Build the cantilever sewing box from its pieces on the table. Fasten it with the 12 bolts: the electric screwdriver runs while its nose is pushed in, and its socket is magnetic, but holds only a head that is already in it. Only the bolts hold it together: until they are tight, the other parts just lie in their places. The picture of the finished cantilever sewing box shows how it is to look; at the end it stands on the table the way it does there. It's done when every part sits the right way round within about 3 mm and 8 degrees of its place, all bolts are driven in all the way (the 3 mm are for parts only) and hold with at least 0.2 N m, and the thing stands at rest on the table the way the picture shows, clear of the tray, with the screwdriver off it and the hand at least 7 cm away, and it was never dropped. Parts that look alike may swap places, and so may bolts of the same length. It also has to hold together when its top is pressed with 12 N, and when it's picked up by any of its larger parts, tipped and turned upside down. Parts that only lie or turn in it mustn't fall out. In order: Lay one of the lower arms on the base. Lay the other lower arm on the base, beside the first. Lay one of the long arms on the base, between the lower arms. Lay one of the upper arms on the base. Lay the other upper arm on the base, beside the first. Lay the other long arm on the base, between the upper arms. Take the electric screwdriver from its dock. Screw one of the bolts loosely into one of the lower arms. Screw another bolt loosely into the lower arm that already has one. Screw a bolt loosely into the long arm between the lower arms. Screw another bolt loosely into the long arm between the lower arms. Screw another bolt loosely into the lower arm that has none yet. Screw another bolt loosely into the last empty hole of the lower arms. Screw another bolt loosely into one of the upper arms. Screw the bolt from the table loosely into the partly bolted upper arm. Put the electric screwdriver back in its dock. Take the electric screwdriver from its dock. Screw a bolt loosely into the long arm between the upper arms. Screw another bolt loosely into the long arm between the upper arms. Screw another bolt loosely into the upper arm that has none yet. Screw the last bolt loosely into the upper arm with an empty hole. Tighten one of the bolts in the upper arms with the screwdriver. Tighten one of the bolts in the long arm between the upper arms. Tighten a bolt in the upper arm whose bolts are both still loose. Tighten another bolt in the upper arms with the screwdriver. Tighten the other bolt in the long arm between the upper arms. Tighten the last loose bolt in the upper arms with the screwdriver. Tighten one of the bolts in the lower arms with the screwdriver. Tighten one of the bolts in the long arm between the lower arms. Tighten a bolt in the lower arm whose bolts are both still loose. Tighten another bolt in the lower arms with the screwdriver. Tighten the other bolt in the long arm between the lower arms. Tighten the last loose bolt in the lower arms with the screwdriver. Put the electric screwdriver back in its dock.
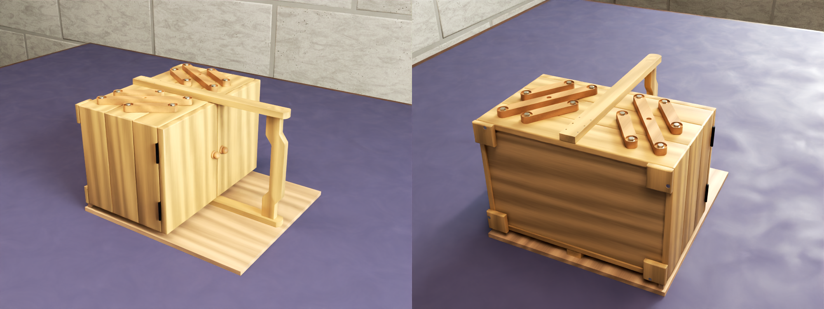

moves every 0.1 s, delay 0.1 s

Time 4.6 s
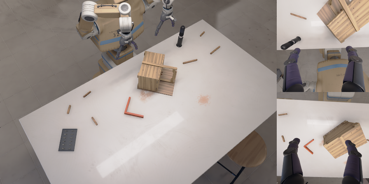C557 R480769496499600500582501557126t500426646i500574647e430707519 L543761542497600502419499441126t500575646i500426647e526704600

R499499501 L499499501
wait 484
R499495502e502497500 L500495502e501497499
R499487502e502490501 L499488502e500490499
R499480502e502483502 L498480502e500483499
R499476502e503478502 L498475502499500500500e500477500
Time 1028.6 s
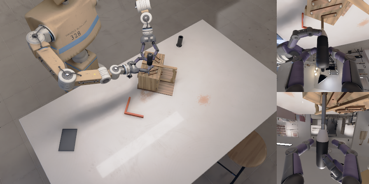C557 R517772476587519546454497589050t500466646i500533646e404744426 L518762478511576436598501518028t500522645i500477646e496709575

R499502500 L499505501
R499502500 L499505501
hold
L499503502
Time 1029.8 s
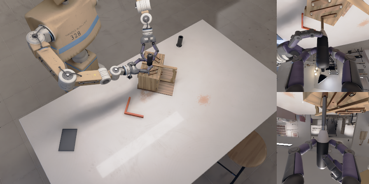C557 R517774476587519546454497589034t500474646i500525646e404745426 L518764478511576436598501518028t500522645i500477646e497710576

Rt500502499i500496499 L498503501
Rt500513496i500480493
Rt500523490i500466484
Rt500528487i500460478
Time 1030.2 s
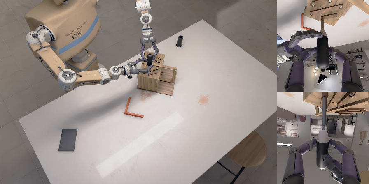C557 R517774476587519546454497589030t500476646i500523646e404745426 L518764478511576436598501518028t500522645i500477646e497710576

R499498501i500461479
Rt500528488i500460479
hold
hold
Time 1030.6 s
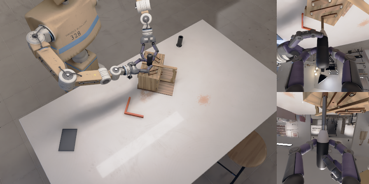C557 R517774476587519546454497589028t500477645i500522646e404745426 L518764478511576436598501518028t500522645i500477646e497710576

hold
hold
L499503501
hold
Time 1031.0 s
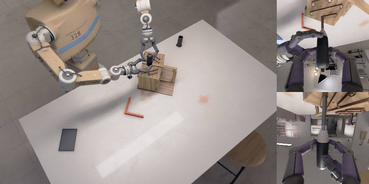C557 R517774476587519546454497589028t500477645i500522646e404745426 L518764478511576436598501518028t500522645i500477646e497710576

R498499501
hold
L499504502
hold
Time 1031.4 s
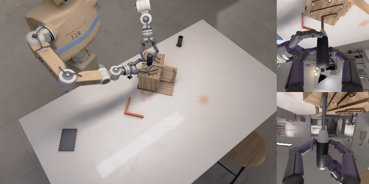C557 R517774476587519546454497589028t500477645i500522646e404745426 L518764478511576436598501518028t500522645i500477646e497710575

Li500541478
hold
R499498501
hold
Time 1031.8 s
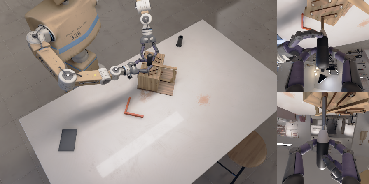C557 R517774476587519546454497589028t500477645i500522646e404745426 L518764478511576436598501518028t500522645i500477646e497710576

hold
hold
R498499500
hold
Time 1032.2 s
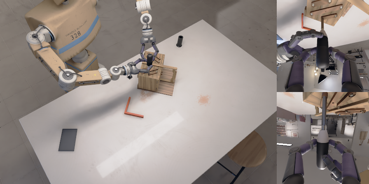C557 R517774476587519546454497589028t500477645i500522646e404745426 L518764478511576436598501518028t500522645i500477646e497710576

hold
hold
hold
L499503501
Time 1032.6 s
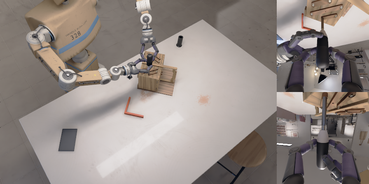C557 R517774476587519546454497589028t500477645i500522646e404745426 L518764478511576436598501518028t500522645i500477646e497710576

hold
hold
R498498501
Ri500462480 Li500542477
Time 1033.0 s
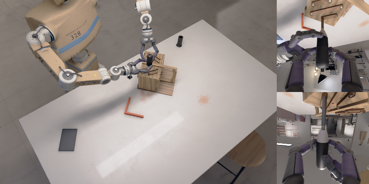C557 R517774476587519546454497589028t500477645i500522646e404745426 L518764478511576436598501519028t500521645i500477646e497710576

hold
hold
R499499501
L500503502
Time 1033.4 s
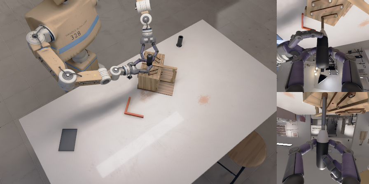C557 R517774476587519546454497589028t500477645i500522646e404745426 L518764478511576436598501518028t500521645i500477646e497710576

Rt500528487
hold
hold
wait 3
Rt500524490i500466484 L499502502
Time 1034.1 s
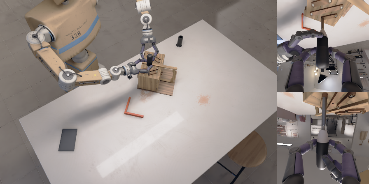C557 R517774476587519546454497589028t500477645i500522646e404746426 L518764478511576436598501518028t500521645i500477646e497710576

R499497500t500511497i500485495 L499501502
R499496500t500499500i500501500 L499500502
R499495500t500497500i500502500 L498498502
R499494501t500495500i500504500 L498498502
R499495501t500491500i500508500 L499498501
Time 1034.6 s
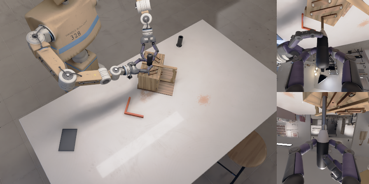C557 R517773476587519546454497589034t500474645i500525646e404745426 L518764478511576437598501518028t500522645i500477646e497710576

Rt500493500i500510500
Ri500506500
hold
hold
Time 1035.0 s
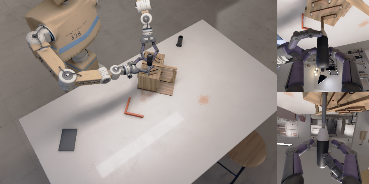C557 R517773476587519546454497589049t500467645i500533646e404745426 L518764478511577437598501518028t500522645i500477646e497709576

hold
hold
hold
hold
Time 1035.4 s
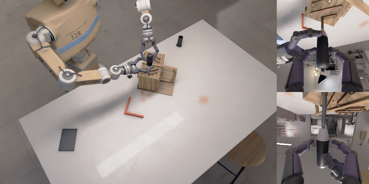C557 R517773476587519546454497589050t500467645i500533646e404745426 L518764478511577437598501519028t500522645i500477646e497709576

hold
hold
hold
hold
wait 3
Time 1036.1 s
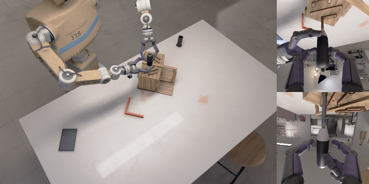C557 R517773476587519546454497589050t500467645i500533646e404745426 L518764478511577437598501519028t500522645i500477646e497709576

hold
hold
hold
hold
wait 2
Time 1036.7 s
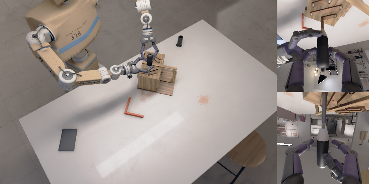C557 R517773476587519546454497589050t500467645i500533646e404745426 L518764478511577437598501519028t500522645i500477646e497709576

hold
hold
hold
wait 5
R498497500 L498497501
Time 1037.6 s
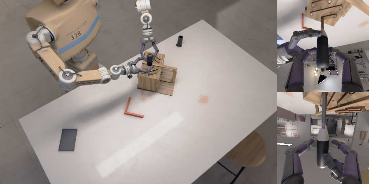C557 R517773476587519546454497589050t500467645i500533646e404745426 L518764478511577437598501519028t500522645i500477646e497709576

R498492500 L498492501
R501487501 L500487502
R509485505 L508483505
R518486508 L517485509
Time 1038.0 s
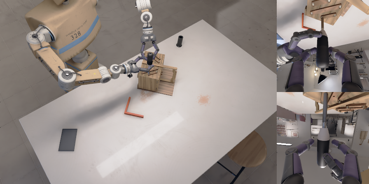C557 R519769477587519546454497589050t500467645i500533646e405742427 L519760479511577437598501519028t500522645i500477646e496707576

R525492511 L525490512
R525498512 L526496513499501500500
R516501508 L518500509
R507501504 L508503505
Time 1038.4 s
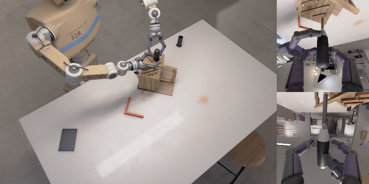C557 R529767480586519546453497588050t500467645i500533646e412742434 L529758483510576436598501518028t500522645i500477646e496707576

R501501501 L500503501
R498502501 L498502500
R498502500 L498501501
R499502500 L498501501
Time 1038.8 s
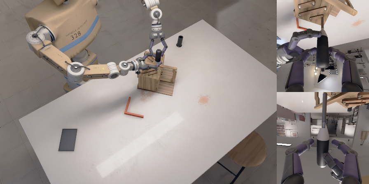C557 R530769481587519546454497589050t500467645i500533646e414743436 L531760483510576436598501518028t500522645i500477646e497708577

R498501500 L498501501
hold
hold
L498498501
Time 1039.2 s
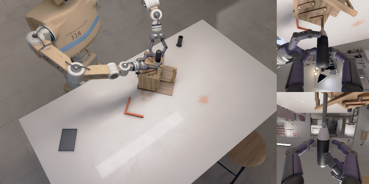C557 R530770481587519546454497589050t500467645i500533646e414743437 L531761483511576436598501518028t500522645i500477646e497709577

hold
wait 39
R498500500 L498499500
R498501500 L497500500
R498501501 L497500500
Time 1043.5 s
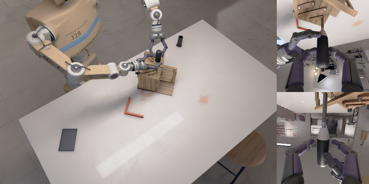C557 R530770481587519546454497589050t500467645i500533646e414744437 L531762483511576436598501518028t500522645i500477646e497709577

R498501501 L498500501
R498501500 L498500501
R498500500 L498500501
R498500501 L498501500
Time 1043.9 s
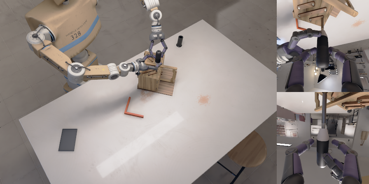C557 R530771481587519546454497589050t500467645i500533646e414744437 L531762483511576436598501518028t500522645i500477646e497709577

R498501501 L499502501
R499501500 L499503501
R499501500 L499504501
R499502500 L498504501
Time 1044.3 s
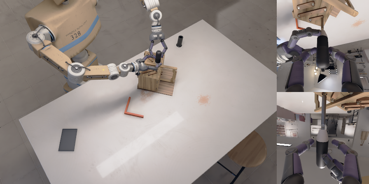C557 R530772481587519546454497589050t500467645i500533646e414745437 L531763483511576436598501518028t500522645i500477646e497710576

R499502500 L498505502
R499501500
L499503501
hold
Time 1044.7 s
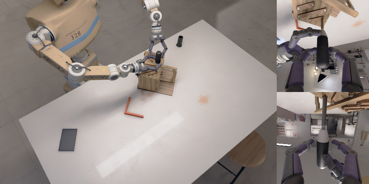C557 R530773481587519546454497589050t500467645i500533646e414746438 L531764483511576436598501518028t500522645i500477646e497710577

hold
hold
Rt500504500i500495500
hold
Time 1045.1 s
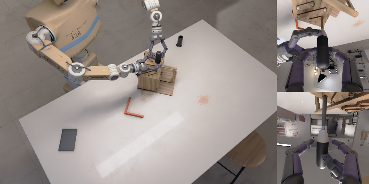C557 R530773481587519546454497589050t500467645i500533646e414746438 L531764483511576436598501518028t500522645i500477646e497710577

R498499500
Rt500504500i500495500
Rt500504500i500496500
Ri500496500
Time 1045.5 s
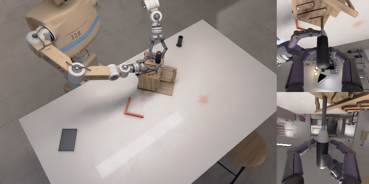C557 R530774481587519546454497589039t500472646i500527646e414746438 L531764483511576436598501518028t500522645i500477646e497710577

Rt500504500i500496500 L498502502
Rt500504500i500496500
Ri500501500 L498502501
Rt500509497i500485495
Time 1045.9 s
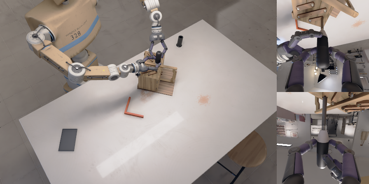C557 R530774481587519546454497589033t500475646i500525647e414746438 L531764483511576436598501518028t500522645i500477646e497710577

Rt500519492i500470487
Rt500527487i500459478 L498502501
Ri500461480
Rt500527488i500460479
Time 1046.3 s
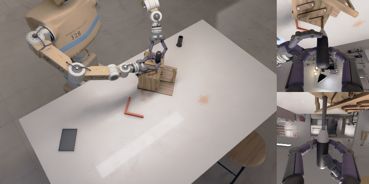C557 R530774481587519546454497589028t500477645i500522646e414746438 L531764483511576436598501517028t500522645i500477646e497710577

hold
hold
hold
hold
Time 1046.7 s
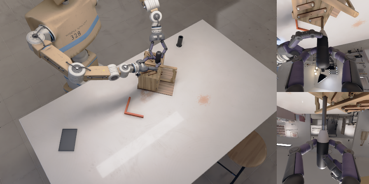C557 R530774481587519546454497589028t500477645i500522646e414746438 L531764483511576436598501517028t500522645i500477646e497710577

hold
L498502501
R498498501
hold
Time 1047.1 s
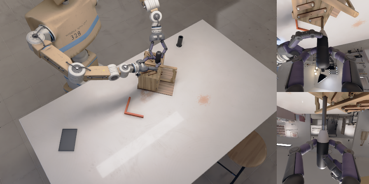C557 R530774481587519546454497589028t500477645i500522646e414746438 L531764483511576436598501517028t500522645i500477646e497710577

hold
R498499500
L498503501
hold
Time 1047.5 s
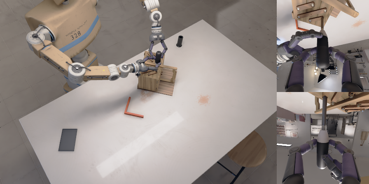C557 R530774481587519546454497589028t500477645i500522646e414746438 L531764483511576436598501517028t500522645i500477646e497711577

hold
hold
hold
hold
